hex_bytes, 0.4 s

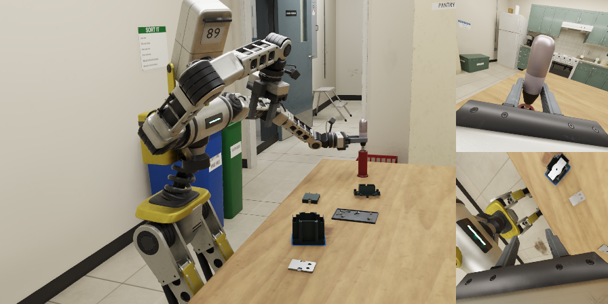R 77 251 1341, -24 95 21, 67 32 -67, 54. L 563 497 2038, 100 0 -8, -8 0 -100, 35. Base. Camera 667, -1 25 97, 100 6 0

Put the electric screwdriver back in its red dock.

80080080080080080082B6D87FF807800800800CD5800800800
